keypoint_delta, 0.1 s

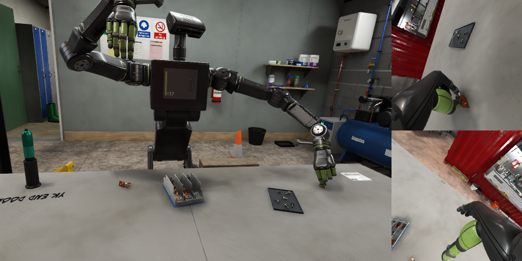R -191 -28 697, 0 100 0, 22 0 -98, 96, tips 15 -12 123, 21 106 124, 4 106 125, -13 107 122, -28 104 102. L 555 425 877, 29 94 -18, 52 0 85, 0, tips 15 -37 124, 17 -55 126, 7 -44 70, -10 -40 62, -21 -39 56. Base. Camera 441, 2 25 97, 100 -6 0

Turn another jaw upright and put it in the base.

R500500500500500500500500500 L500498500503500504499500497t501491497i501509497m500500497r500500497l500500499 B500500500
